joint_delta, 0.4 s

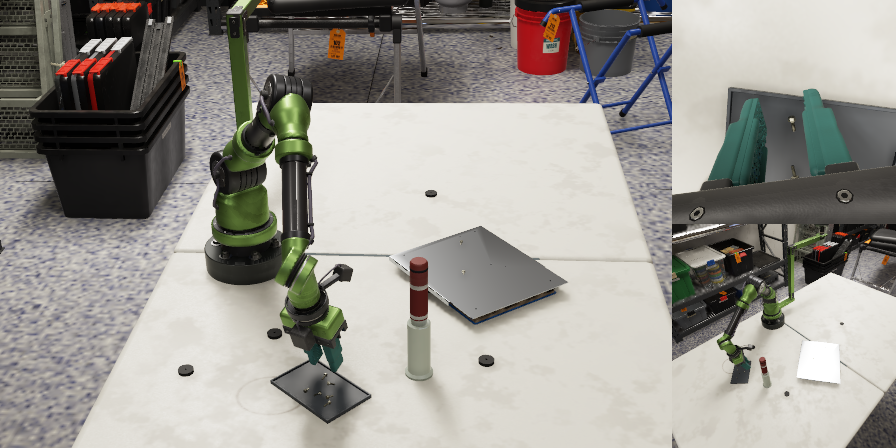R joints 49 42 -25 95 11 76 5, 207 -364 35, 13 28 -95, 91 -42 0, 30. Camera 422 -1718 1019, -12 87 -47, 99 11 -4

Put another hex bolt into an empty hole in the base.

R500505501502507490500484
